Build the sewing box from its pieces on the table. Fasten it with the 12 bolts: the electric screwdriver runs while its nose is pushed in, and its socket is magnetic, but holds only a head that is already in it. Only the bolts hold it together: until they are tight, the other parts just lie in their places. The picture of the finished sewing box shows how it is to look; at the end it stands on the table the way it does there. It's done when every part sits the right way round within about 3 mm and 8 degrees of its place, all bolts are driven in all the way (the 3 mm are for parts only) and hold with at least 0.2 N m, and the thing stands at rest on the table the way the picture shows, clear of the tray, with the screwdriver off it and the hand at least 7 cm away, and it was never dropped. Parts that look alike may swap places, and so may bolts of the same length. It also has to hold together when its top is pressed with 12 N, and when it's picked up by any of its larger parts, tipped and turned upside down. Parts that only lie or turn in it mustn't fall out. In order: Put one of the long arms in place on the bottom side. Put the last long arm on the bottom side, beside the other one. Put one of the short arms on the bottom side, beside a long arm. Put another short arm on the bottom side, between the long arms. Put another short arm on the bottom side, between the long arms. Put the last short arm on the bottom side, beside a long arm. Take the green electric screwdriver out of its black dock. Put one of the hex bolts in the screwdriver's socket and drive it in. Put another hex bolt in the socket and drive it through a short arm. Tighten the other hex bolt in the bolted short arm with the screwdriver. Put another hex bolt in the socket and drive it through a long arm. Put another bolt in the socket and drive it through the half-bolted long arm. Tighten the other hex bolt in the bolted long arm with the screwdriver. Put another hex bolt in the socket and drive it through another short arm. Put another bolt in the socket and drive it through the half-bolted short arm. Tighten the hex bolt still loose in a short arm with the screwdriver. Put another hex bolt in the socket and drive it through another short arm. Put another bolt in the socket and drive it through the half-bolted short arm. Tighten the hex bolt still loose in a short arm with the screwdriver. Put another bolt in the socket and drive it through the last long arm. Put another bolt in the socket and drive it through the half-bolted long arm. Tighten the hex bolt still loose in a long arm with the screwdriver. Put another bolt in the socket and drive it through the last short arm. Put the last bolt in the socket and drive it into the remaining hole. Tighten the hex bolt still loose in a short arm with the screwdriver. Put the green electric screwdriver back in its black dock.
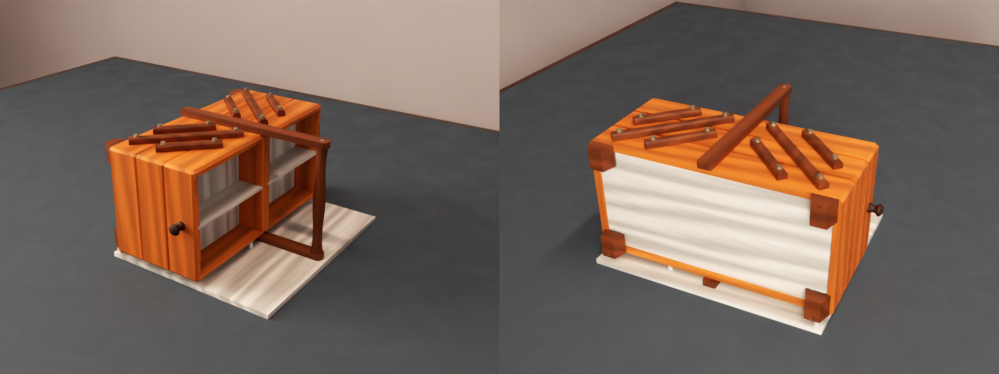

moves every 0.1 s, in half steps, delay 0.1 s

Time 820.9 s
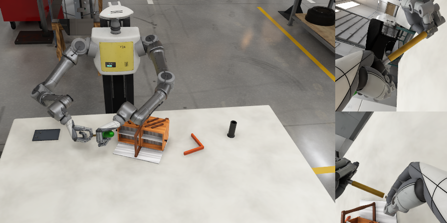C536 R415792587596526512489572432000t519545623i520556624m507547575r489545566e320784673 L432785554492577436588535532000t523435615i522458571m505460572r490461564e509747664

R502494500496504504500t499503499
Rt499503499 Lr499493493
R504496502t499503499 Lm501490492
Rt499503498
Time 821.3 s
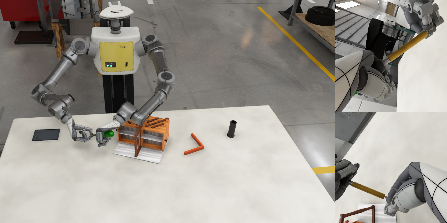C536 R415792587596528510486571431000t519545623i520556624m507547575r489545566e320784673 L432785554492577436588535532000t523435615i522458571m506460572r489461564e509747664

R504496502
R504496502498500502500
R504496502494506506500 Lm500490492
R502496502493510510500t500503499
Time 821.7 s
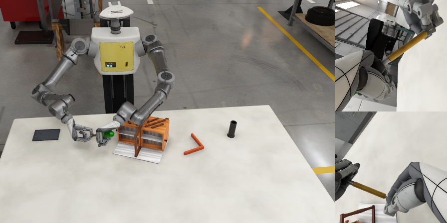C536 R415792586595529509485570430000t519545623i520556624m507547575r489545566e320784673 L432785554492577436588535532000t523435615i522458571m506460572r489461564e509747664

R500496502502500500500
R500496502511488489500 Lr499492494
R500498500511486487500
R502498502507490490500
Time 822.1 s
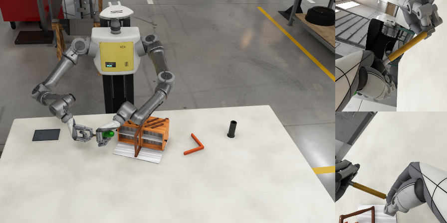C536 R415792586596526512489572432000t519545623i519556624m507547575r489545566e321783672 L432785554492577436588535532000t523435615i522458571m506460572r489461564e508747664

R504496504502498498500
R504496506496504506500t500503499i501497498 L502494506498500500500
R504496504493506508500
R504498502494506506500
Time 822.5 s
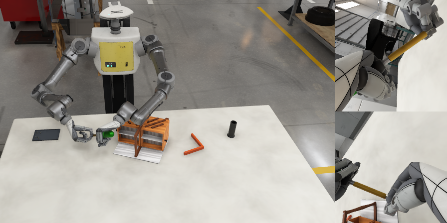C536 R415792587596527512488572432000t519545623i520556624m507547575r489545566e320783672 L432785554492576436588536532000t523435615i522458571m506460572r489461564e509747664

Lm499490492
R504500500
R502498500
R500496500
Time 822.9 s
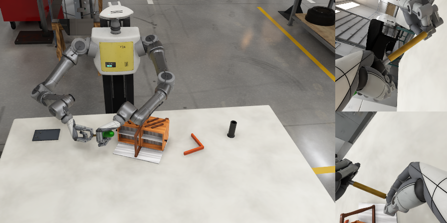C536 R416792586595528510487571431000t519545623i520556624m507547575r489545566e320784672 L432785554492576436588536532000t523435615i522458571m505460572r489461564e509747664

Lm500490492
R500496502
R500494502498504504500
R500494504493508508500 Lr500492494
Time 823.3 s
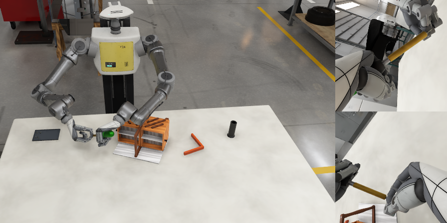C536 R415792586595529509485570430000t519545623i520556624m507547575r489545566e320783672 L432785554492576436588536532000t523435615i522458571m506460572r489461564e509747664

R503494508489510511500
R505494508489512511500
R506496504498504502500
R504500502507492492500
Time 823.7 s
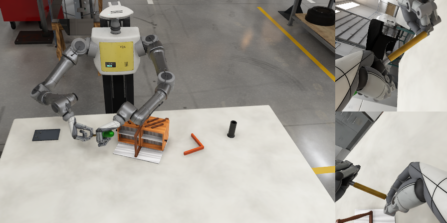C536 R415792586594535501477565428000t519545623i520556624m507547575r489545566e320784673 L432785554492576436588536532000t523435615i522458571m506460572r490461564e509747664

R502502498513484485500 Lm501490492
R500500498517482481500
R502498498515484483500e509486483
R502498500509488489500
